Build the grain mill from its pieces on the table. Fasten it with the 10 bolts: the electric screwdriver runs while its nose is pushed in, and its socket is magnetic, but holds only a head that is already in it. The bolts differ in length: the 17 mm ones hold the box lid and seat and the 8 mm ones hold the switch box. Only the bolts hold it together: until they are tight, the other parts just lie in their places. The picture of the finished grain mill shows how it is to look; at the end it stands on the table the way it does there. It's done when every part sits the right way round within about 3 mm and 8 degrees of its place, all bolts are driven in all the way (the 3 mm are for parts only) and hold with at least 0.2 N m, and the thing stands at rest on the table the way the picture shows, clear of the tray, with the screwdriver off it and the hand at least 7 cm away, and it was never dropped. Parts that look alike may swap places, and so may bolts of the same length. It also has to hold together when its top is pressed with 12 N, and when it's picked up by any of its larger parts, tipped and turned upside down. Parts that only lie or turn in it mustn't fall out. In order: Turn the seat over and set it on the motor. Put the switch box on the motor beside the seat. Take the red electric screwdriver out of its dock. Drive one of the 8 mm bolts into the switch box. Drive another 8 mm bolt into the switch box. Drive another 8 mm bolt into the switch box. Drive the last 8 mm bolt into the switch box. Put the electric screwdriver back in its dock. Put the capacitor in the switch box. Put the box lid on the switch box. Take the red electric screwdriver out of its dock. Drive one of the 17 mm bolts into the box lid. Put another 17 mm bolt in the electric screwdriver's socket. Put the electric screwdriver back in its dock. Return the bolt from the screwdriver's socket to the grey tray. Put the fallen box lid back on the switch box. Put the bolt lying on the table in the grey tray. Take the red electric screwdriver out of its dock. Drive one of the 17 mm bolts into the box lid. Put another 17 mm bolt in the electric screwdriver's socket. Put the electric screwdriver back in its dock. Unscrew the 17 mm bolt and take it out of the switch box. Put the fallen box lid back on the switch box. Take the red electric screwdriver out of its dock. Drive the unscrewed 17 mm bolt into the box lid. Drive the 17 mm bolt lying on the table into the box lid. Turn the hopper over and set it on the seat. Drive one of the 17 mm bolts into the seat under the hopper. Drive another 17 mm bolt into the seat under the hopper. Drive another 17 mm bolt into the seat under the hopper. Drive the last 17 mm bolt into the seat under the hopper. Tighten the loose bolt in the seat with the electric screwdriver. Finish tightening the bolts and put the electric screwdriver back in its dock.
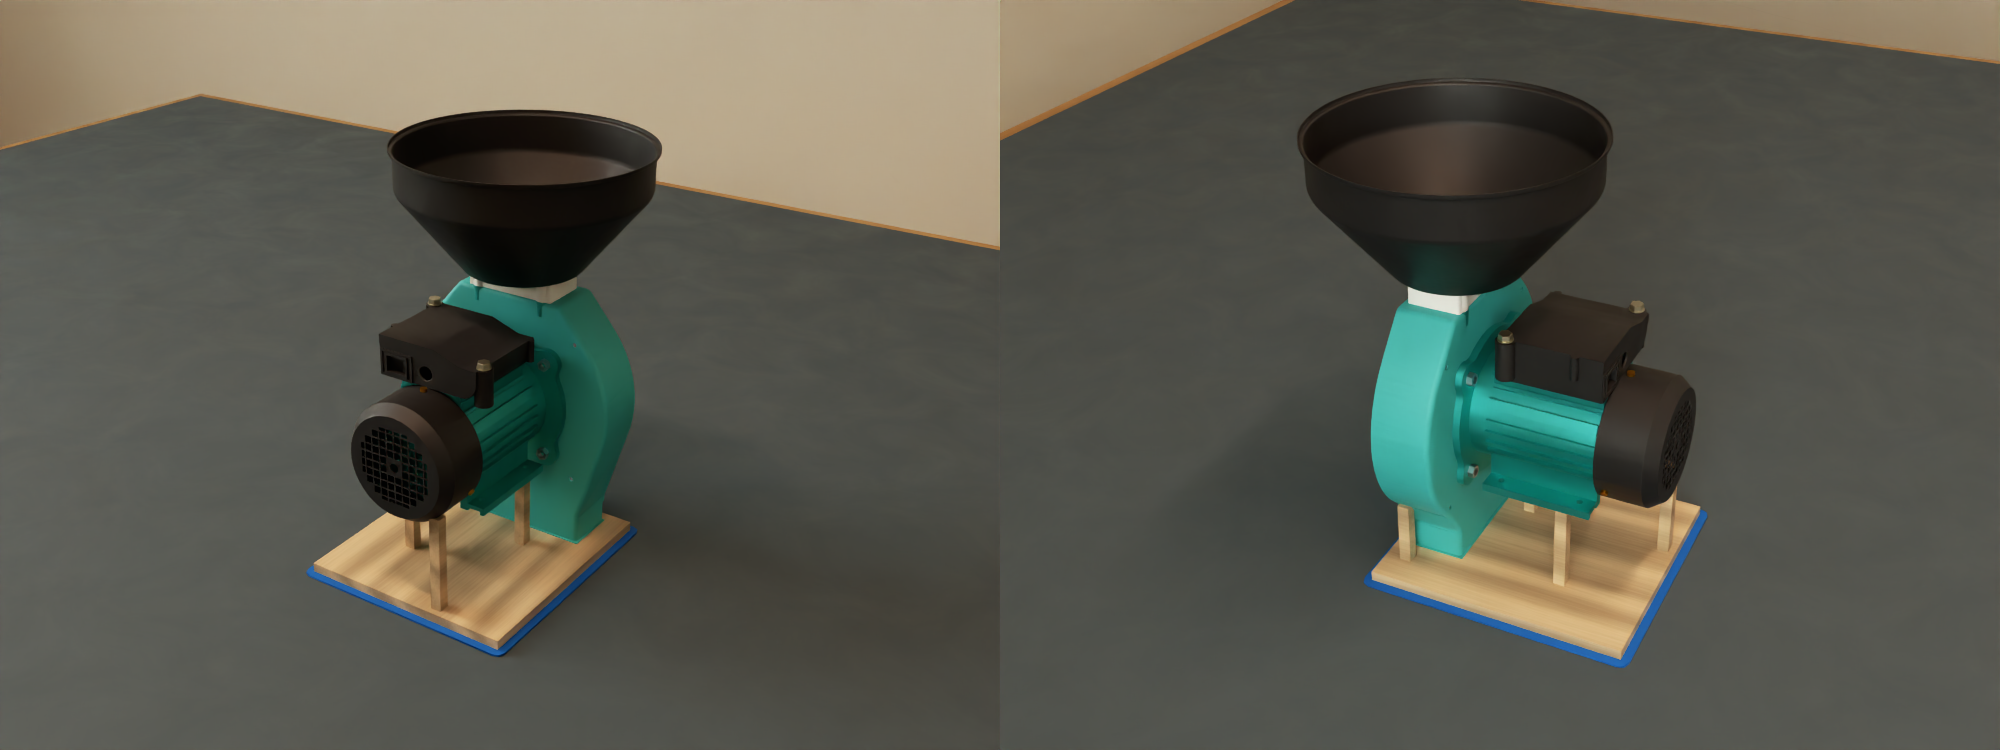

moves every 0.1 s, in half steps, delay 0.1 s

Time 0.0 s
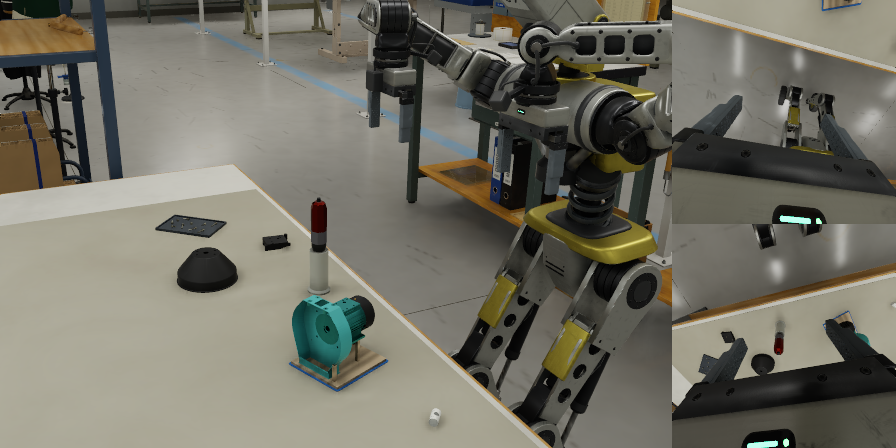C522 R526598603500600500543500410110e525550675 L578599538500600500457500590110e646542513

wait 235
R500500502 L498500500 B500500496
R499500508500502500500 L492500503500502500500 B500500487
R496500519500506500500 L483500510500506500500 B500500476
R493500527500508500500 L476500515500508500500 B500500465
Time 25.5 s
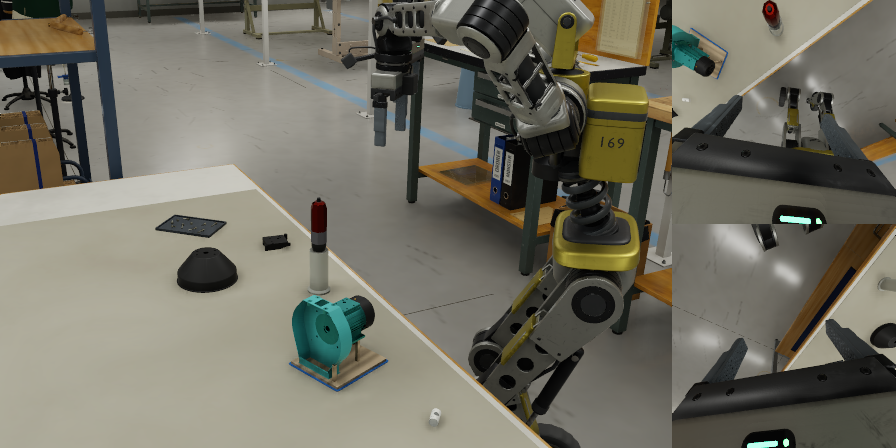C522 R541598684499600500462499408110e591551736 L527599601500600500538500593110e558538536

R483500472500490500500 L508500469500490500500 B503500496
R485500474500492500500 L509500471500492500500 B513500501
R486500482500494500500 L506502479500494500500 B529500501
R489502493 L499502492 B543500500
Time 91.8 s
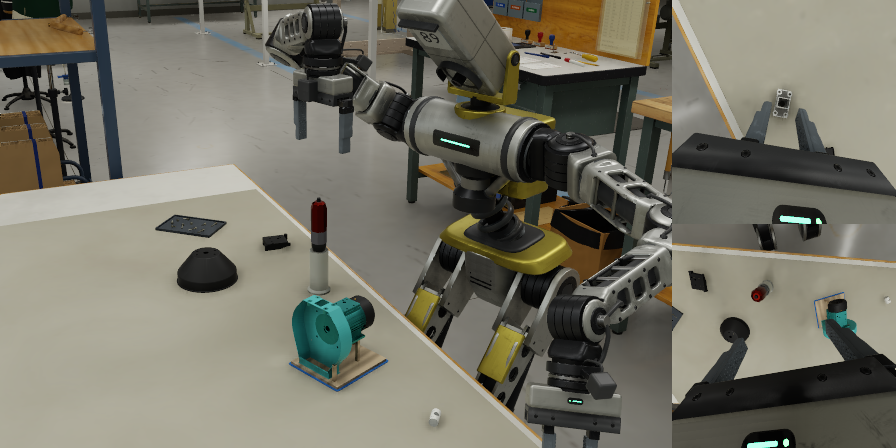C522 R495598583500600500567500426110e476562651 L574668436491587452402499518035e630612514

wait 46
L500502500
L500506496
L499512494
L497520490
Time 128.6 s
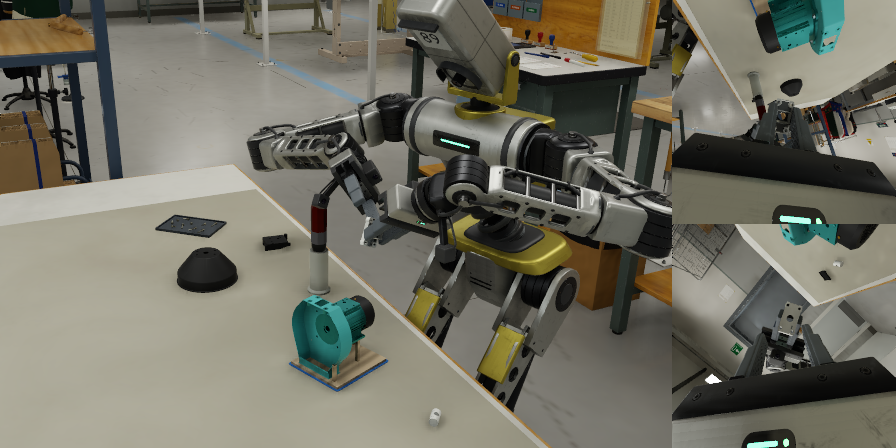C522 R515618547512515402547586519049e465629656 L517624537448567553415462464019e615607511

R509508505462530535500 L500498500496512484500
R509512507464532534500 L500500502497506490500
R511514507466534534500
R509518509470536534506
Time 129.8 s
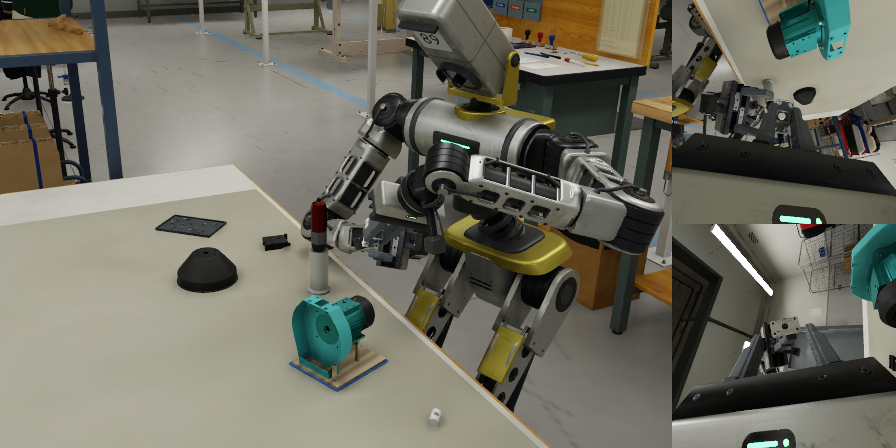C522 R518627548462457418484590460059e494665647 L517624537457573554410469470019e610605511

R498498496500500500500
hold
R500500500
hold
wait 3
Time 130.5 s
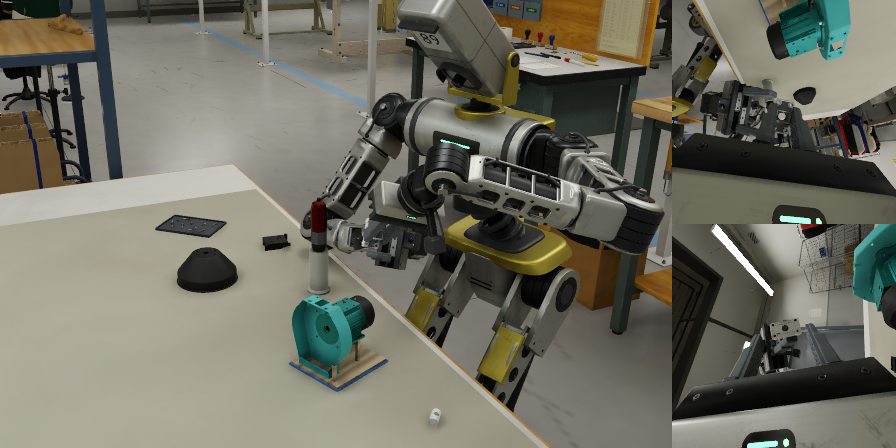C522 R518626547462457418484590460059e494665647 L517624537457573554410469470019e610605511

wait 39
R500500498
R497498494
R493494489e495488491
R490490481
R489490479
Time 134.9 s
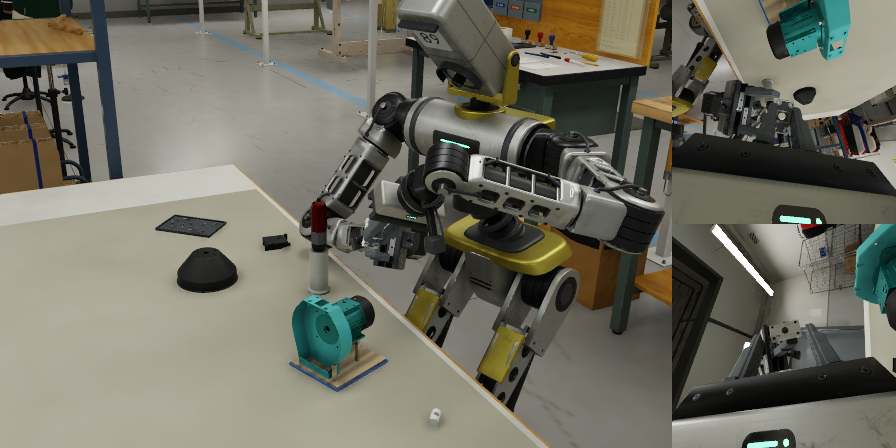C522 R517625545462457418484590460059e493663645 L517624538457573554410469470019e610604511

R492492481
R494492485
R495494491
R498496496
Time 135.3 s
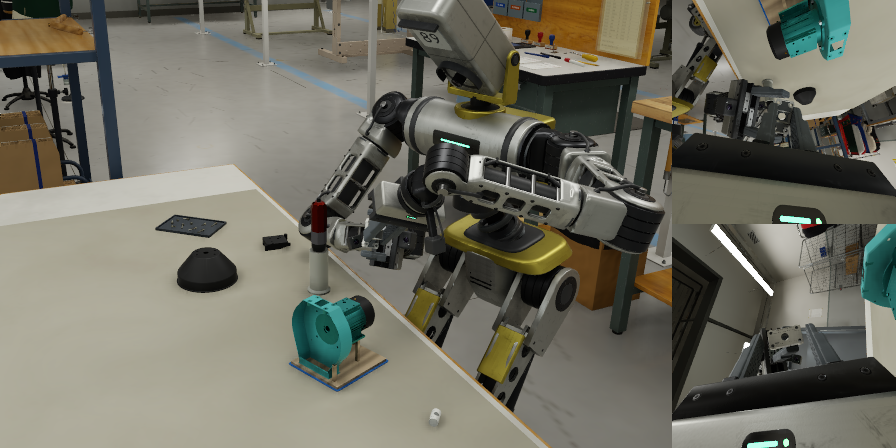C522 R515624542462457418484590460059e493662642 L517624537457573554410469470019e610605511

hold
R500500500
R500500500500500500494
hold
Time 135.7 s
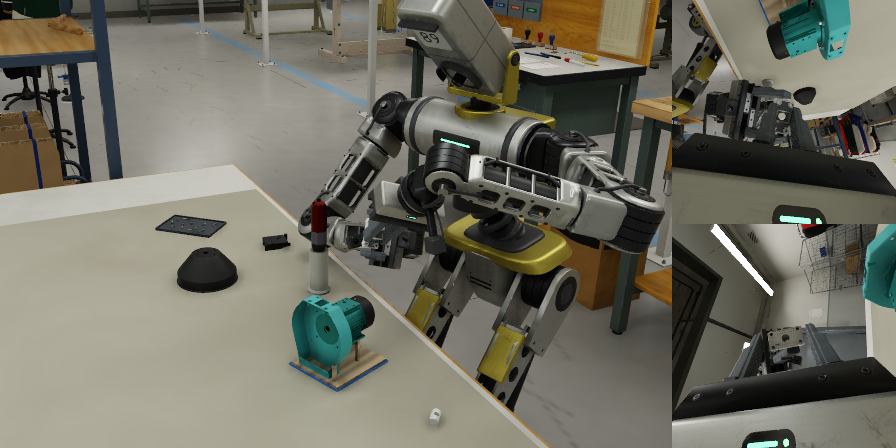C522 R515623541462457418484590460059e493662642 L517624537457573554410469470019e610605511

R500500500500500500494
hold
R500500500500500500494
hold
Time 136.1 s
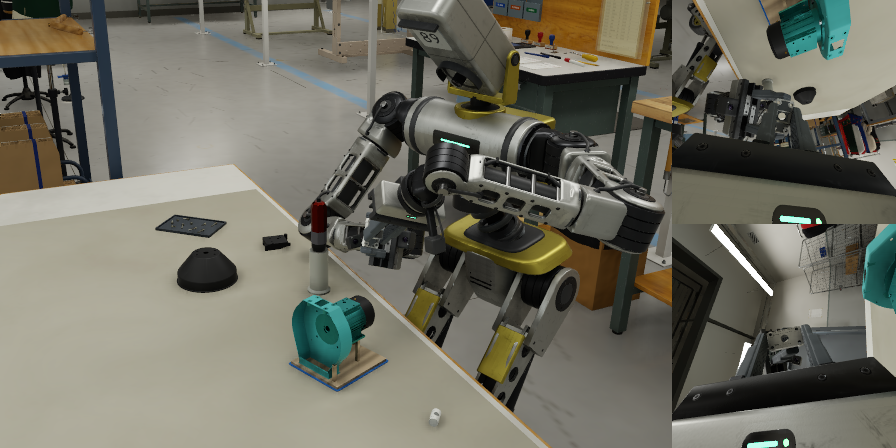C522 R515623541462458418484591460047e493662642 L517624538457572554410469470019e610605511

R500500500500500500494
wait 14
L500500498500502500514
L500500498500502500511
hold
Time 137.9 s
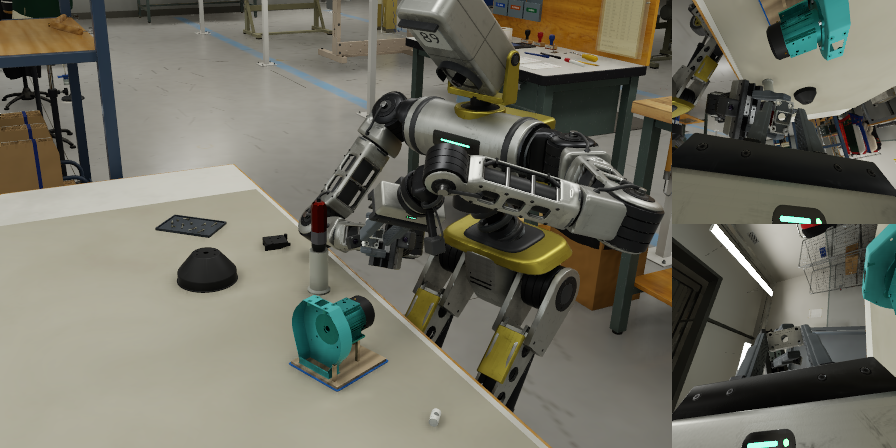C522 R515623541462458418484591460047e493662642 L517624537458572554410469471033e610605511

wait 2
L500498500
L504494498
L509488491
L512482484
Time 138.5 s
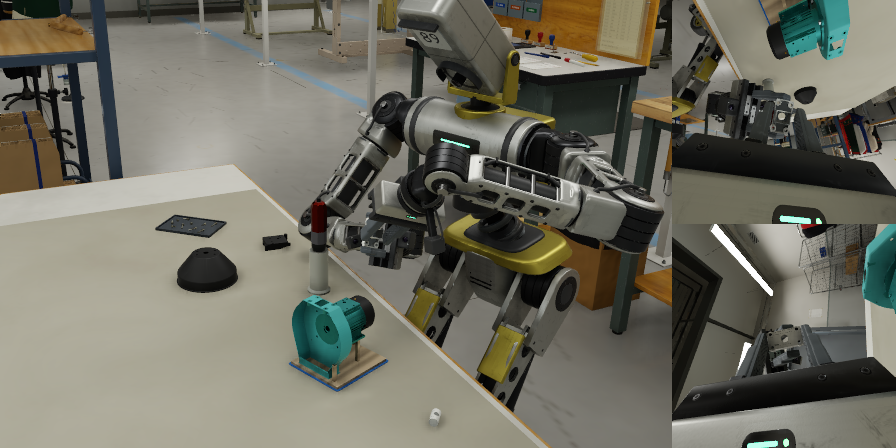C522 R515623541462458418484590460047e493662642 L517624537458572554410469471030e610604511

L514476482
L514476482
L512482486
L509486491
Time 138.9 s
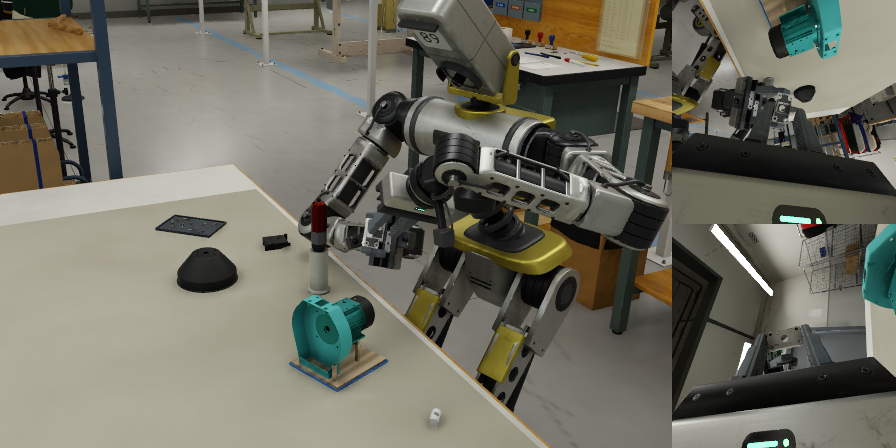C522 R515623541462458418484591460047e493662642 L521618533457572554410469471030e612603511

hold
hold
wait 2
L500500500
hold
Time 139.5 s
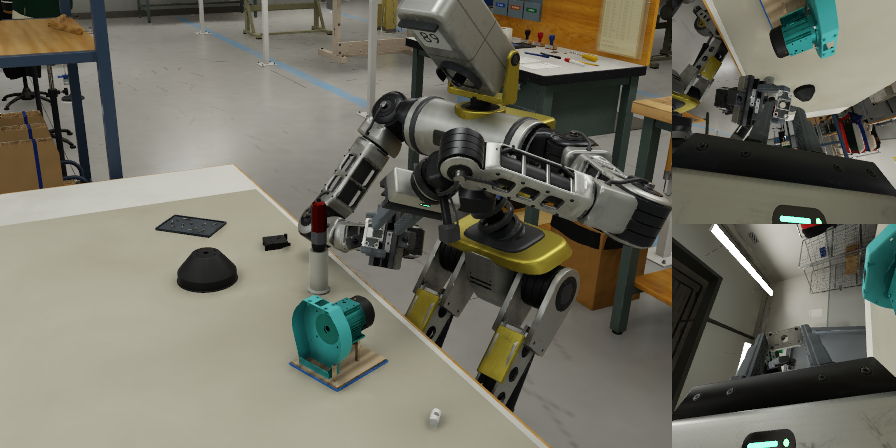C522 R515623541462458418484591460047e493662642 L521617532458572554410469471030e612602511

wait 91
R500498500
R500492500e498490500 L500492500
R500478500e498476500 L500478500e502476500
R500466500e500464500 L500464500e502462500
R500454500e500454502 L500454500e502452500
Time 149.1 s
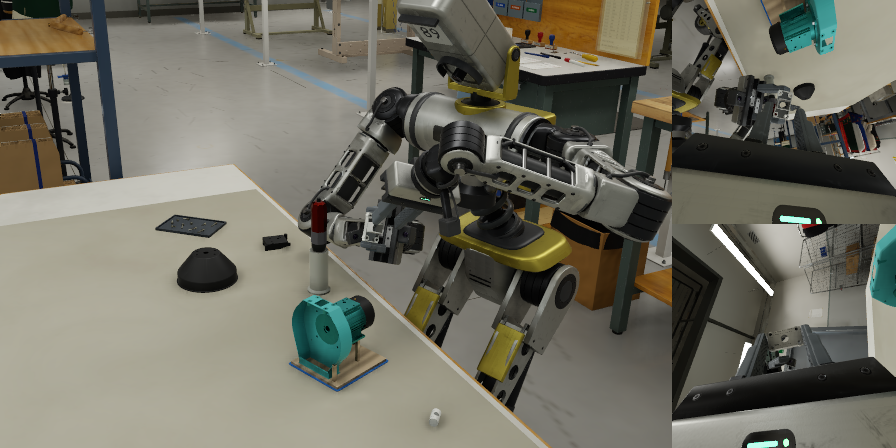C522 R515619541462458418484591460047e493657642 L521612532457572554410469471030e612597511

R500446500e500444502 L500446500e502446500
R500440500e500436502 L500440500e502440500
R500436500e504430504 L500438500e502436500
R500436500e507426507 L500436500e502436500
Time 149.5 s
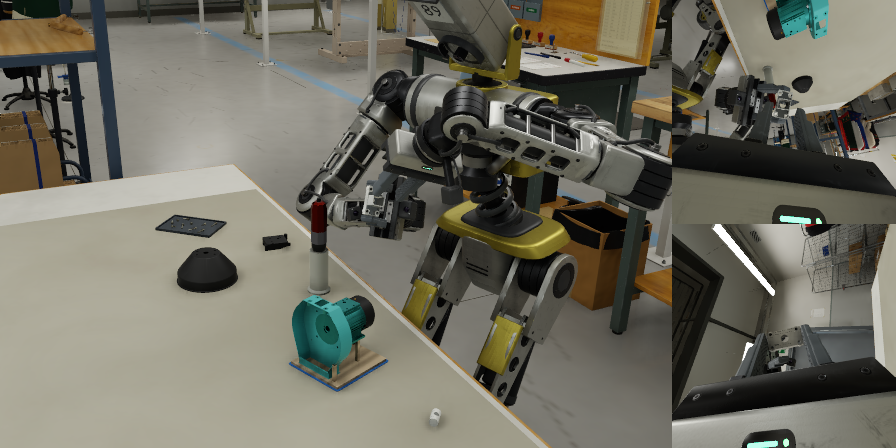C522 R515605541462458418484591460047e491646641 L521599532457572554410469471030e612584511

R500440500e509424511 L500440500e502440498
R502446500e514426514 L500446500e502446498
R502454500e516434518 L500456500e502454496
R500468500e516444520 L500468500
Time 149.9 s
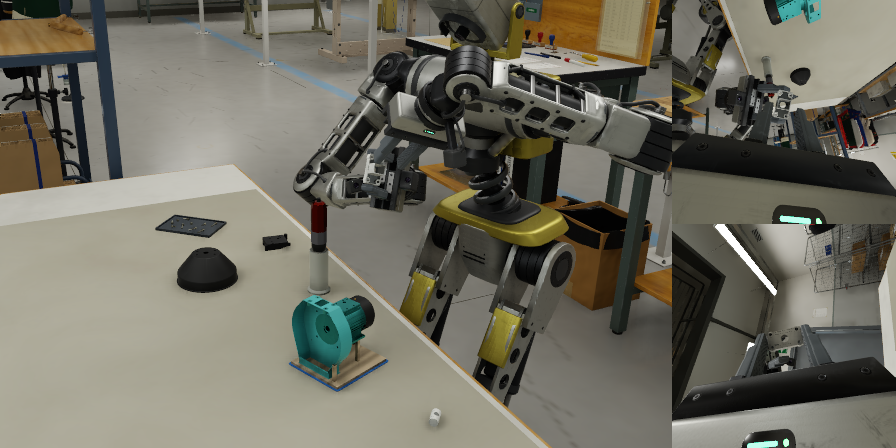C522 R515593541462458418484591460047e491635640 L522587532458572554410469471030e612572511

R500482500e516458518 L500482500
Re514474514 Le500498496
hold
hold
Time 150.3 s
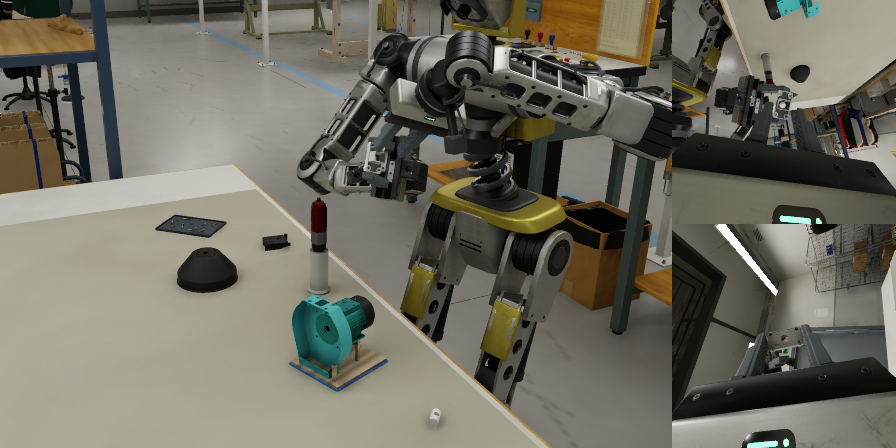C522 R515591541462457418484590460047e493629642 L522585532458572554410469471030e612569511

hold
hold
hold
hold
hold
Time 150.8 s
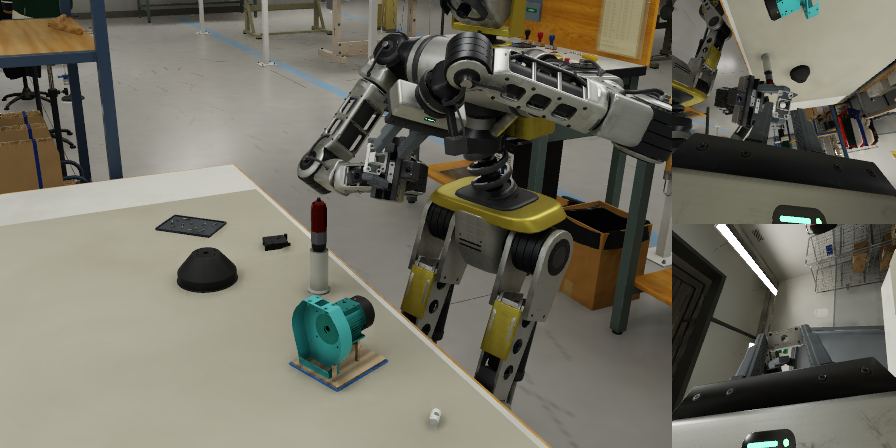C522 R515591541462458418484591460047e493629642 L522585532458572554410469471030e612570511

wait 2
Re491490495
Re472468483
Re457450473
R500500498e456440469
